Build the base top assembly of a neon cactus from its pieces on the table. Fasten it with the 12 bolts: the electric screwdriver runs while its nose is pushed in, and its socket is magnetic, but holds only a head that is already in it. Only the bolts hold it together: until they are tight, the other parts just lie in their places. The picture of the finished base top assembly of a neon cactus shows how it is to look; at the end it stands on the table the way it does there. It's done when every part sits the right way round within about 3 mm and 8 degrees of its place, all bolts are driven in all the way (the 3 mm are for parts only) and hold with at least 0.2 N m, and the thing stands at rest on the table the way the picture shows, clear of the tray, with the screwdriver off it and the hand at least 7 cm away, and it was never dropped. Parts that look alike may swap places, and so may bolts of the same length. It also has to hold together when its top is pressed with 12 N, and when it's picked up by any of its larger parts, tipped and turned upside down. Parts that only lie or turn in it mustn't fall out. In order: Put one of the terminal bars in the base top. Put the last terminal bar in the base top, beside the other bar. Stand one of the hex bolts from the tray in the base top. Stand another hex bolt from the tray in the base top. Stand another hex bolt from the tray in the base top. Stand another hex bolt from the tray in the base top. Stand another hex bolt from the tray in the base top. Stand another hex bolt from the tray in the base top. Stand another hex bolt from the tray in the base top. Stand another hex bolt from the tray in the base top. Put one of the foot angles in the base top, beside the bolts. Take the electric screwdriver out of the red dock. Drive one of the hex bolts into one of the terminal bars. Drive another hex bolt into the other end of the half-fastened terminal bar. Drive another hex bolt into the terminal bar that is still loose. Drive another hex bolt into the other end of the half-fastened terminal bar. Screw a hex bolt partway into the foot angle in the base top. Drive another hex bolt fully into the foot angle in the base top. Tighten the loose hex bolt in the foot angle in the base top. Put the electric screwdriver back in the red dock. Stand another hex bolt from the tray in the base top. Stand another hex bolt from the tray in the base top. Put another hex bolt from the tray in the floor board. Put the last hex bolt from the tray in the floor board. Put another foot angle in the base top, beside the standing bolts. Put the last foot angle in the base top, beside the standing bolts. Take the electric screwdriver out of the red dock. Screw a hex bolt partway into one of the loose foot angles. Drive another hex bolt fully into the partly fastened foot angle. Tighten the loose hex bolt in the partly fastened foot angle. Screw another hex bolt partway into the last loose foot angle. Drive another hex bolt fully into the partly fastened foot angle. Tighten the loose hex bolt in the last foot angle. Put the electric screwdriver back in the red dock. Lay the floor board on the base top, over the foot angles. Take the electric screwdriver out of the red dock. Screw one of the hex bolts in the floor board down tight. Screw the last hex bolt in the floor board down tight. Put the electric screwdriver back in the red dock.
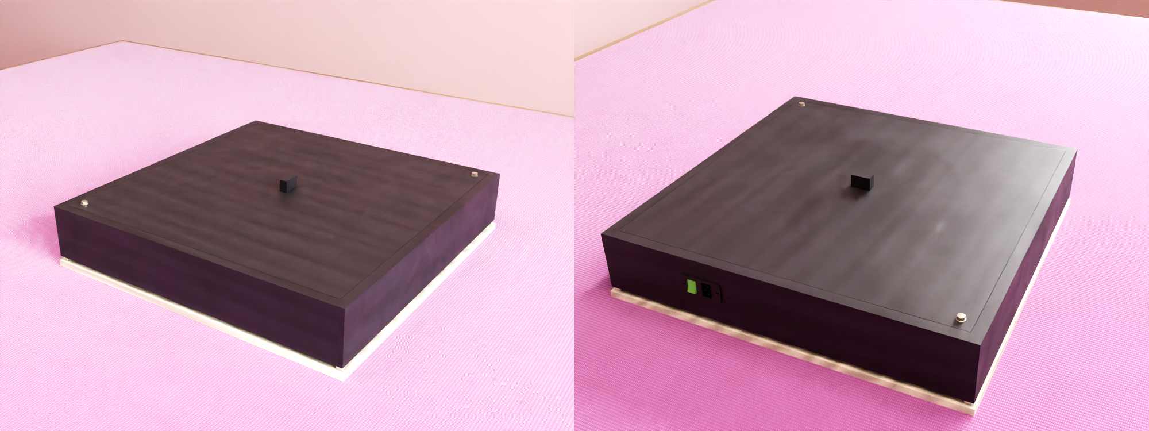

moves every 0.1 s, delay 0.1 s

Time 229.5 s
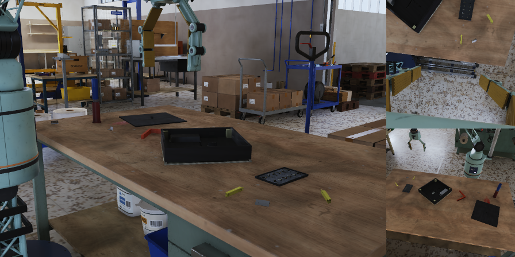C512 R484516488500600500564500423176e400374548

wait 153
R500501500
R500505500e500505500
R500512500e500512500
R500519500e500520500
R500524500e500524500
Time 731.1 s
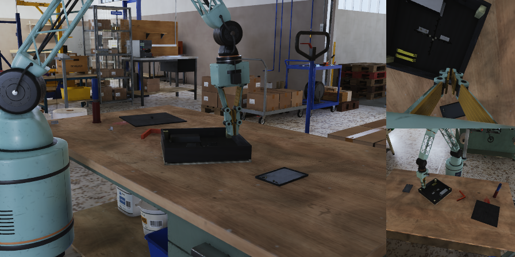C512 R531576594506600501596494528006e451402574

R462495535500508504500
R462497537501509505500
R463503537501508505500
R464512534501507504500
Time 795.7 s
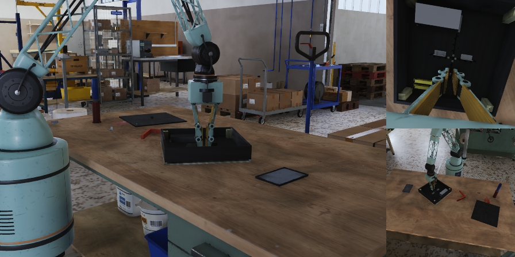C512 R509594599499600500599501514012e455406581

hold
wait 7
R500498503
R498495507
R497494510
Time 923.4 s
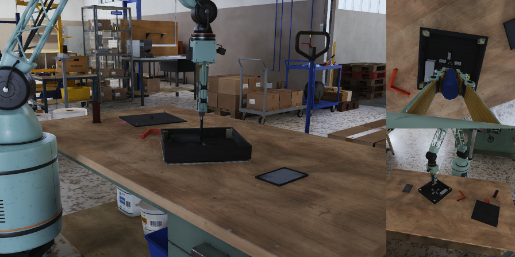C512 R508559609499600502513502401031e424394588

R501501500499500498500
hold
hold
hold
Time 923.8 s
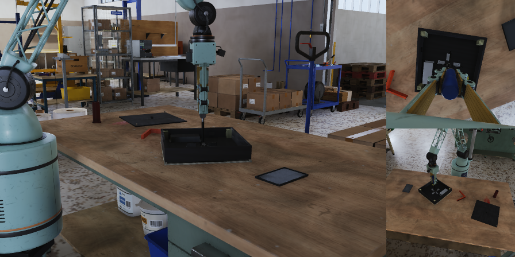C512 R508559609501600501513501401031e423394588

hold
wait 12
R500503501
R500510502
R499513502
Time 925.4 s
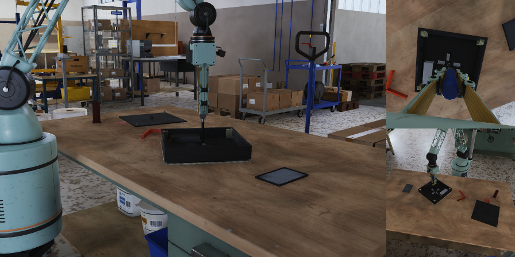C512 R508561609501600501513501401031e425395589

R499509501
R499505500
R500505499
R501505499
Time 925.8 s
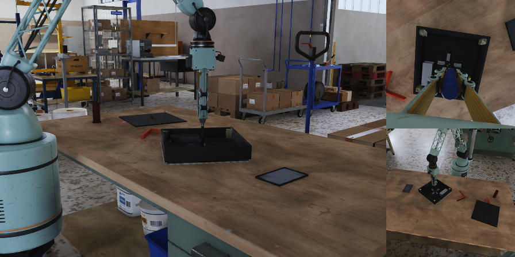C512 R508564610501600501513501401031e426396589

hold
hold
hold
R500502501
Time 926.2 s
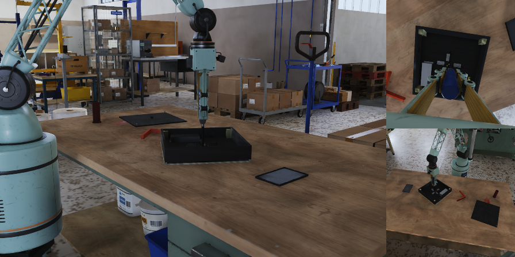C512 R508565609501600501513501401031e427396589

R500501500
R500499500
hold
hold
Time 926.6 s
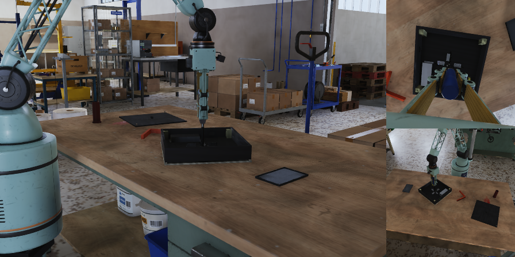C512 R508564609501600501513501401031e426396589

hold
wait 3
R500498500
R500492500
R500486500
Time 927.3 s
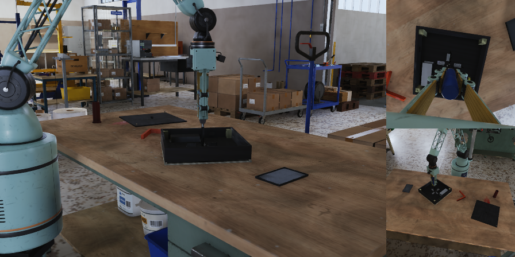C512 R508563609501600501513501401031e426396589

R500482500
R500483500
R500485500
R500490500
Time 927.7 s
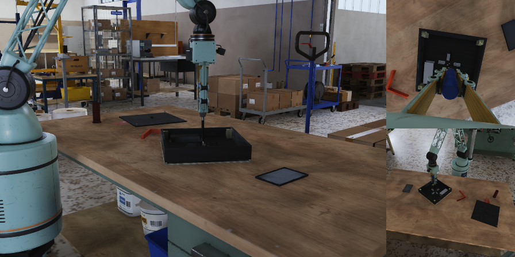C512 R508556609501600501513501401031e421393588

R500495500
hold
hold
hold
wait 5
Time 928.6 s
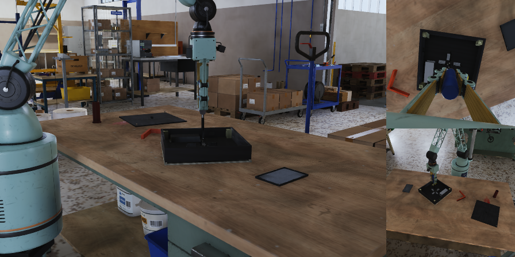C512 R508555609501600501513501401031e421393588

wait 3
R501499498
R505499489
R508500480
R510504475
R508507478
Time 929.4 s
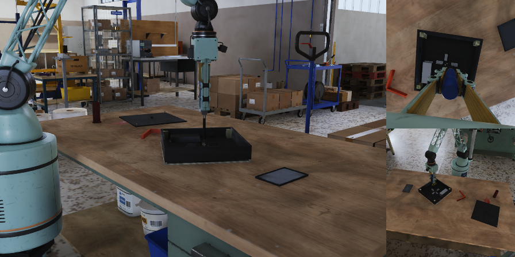C512 R511556604501600501513501401031e423394585

R505510487
R501510496
hold
R499501501
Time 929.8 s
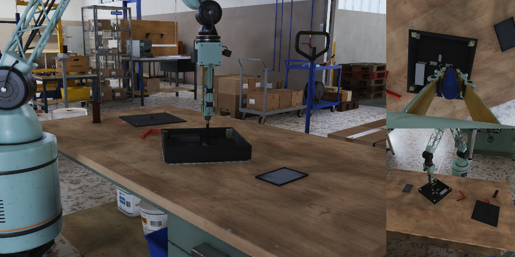C512 R512560599501600501513501401031e426395584

hold
hold
hold
hold
hold
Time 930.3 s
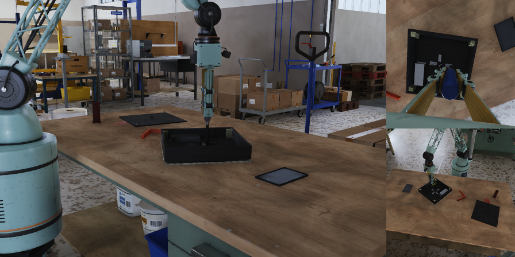C512 R512560599501600501513501401031e426395584

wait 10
R500500500
R500501500
R500501500
R500501500
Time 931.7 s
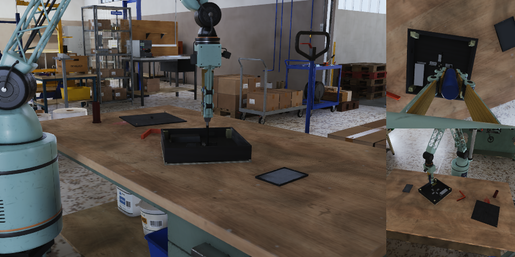C512 R512561599501600501513501401031e427396584

hold
hold
hold
hold
hold
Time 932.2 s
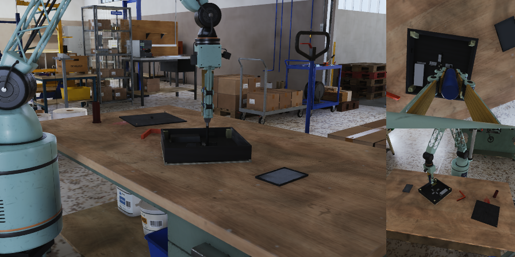C512 R512561599501600501513501401031e427396584

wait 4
R500501500
R501503500
R501504500
R501502500
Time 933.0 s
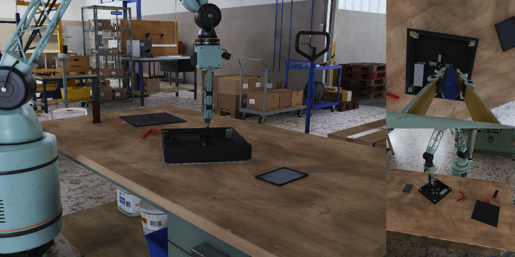C512 R513562599501600501513501401031e428396584

R500501500
hold
hold
hold
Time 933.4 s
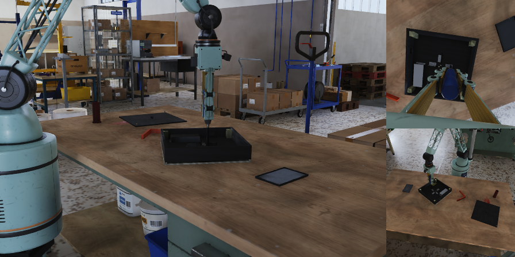C512 R513563599501600501513501401031e428396584

hold
R500500500
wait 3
R500500501
hold
R499500501
R498500500
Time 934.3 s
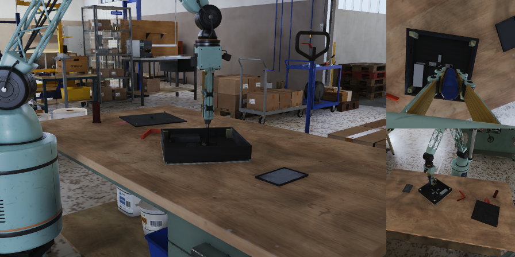C512 R513563599501600501513500401031e428396584

hold
R499500499
R500500499
R501500498
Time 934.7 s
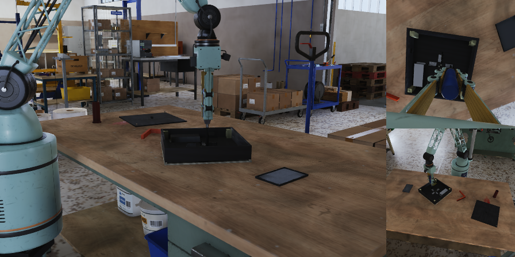C512 R512563599501600501513501401031e427396584

R502500499
R502500500
R501500501
hold
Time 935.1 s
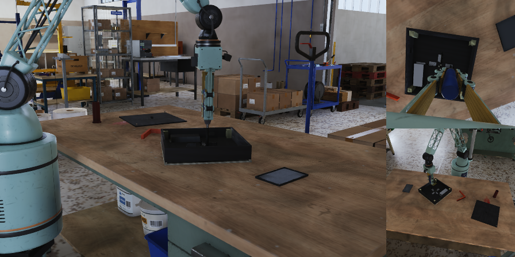C512 R513563599500600501513501401031e428397584

R500499501
R499499501
hold
hold
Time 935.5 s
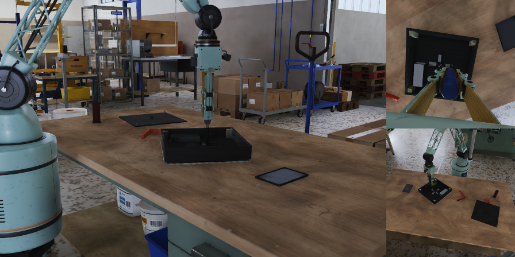C512 R512563599501600501513501401031e428396584

hold
hold
hold
hold
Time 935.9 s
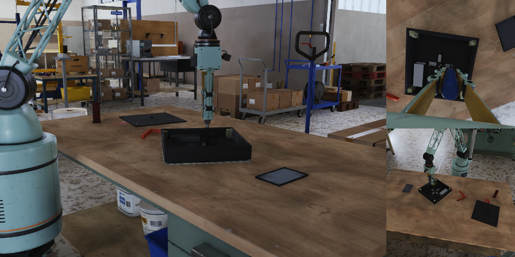C512 R512563599501600501513501401031e428396584

R500499499501500500500
hold
hold
hold
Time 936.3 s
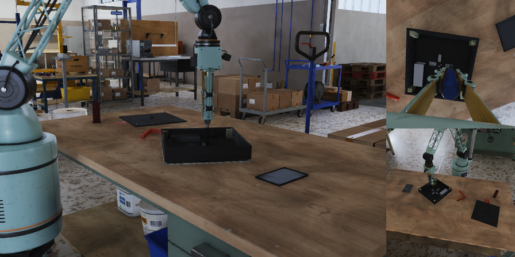C512 R512563599501600501513501401031e428396584

hold
R500500500
R500502500
R500503501
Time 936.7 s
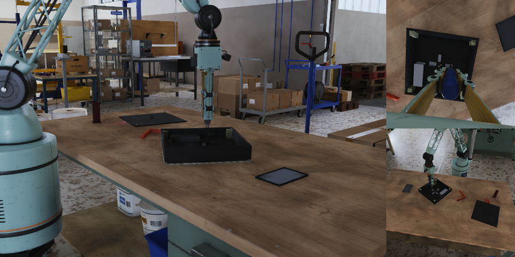C512 R512563599501600501513501401031e428396584

R500504501
R500504501
hold
hold
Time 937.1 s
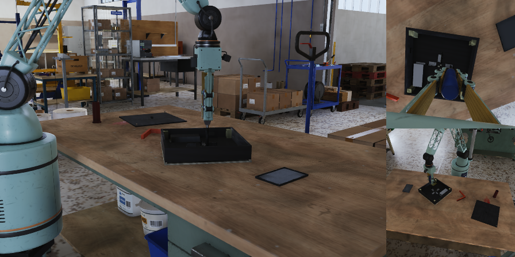C512 R512564599501600501513501401031e428397584

hold
R501503500
hold
hold
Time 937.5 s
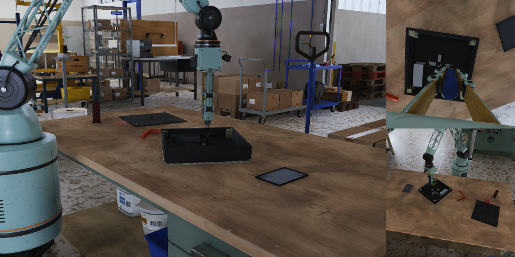C512 R512564599500600501513501401031e429397584

R500503501
hold
hold
hold
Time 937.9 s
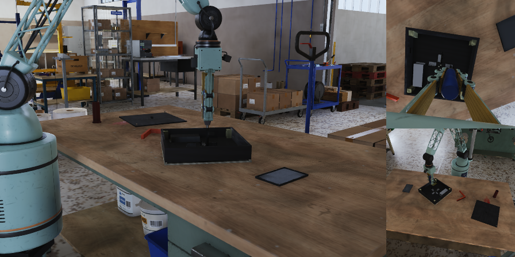C512 R512564599500600501513501401031e429397584

R500503500
R500504500
hold
R500503501
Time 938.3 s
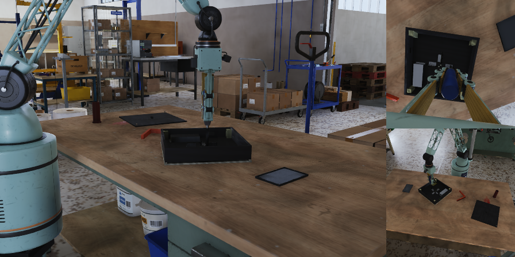C512 R512564599500600501513501401031e429397584

R500503501
hold
hold
R500502500
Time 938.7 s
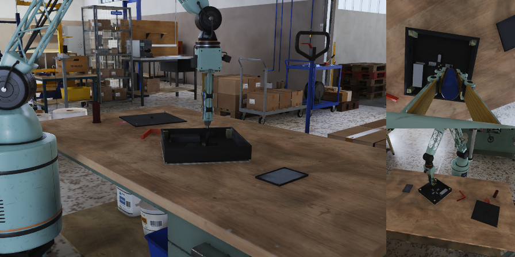C512 R512564599500600501513501401031e429397584

R500499500
R500498501
hold
hold
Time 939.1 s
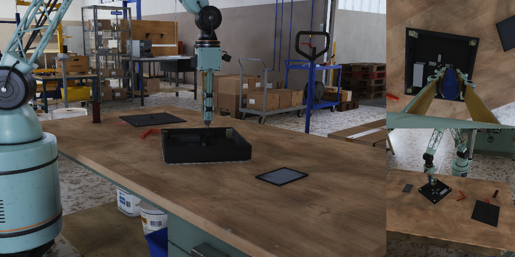C512 R512563599501600501513501401031e428397584

hold
hold
hold
hold
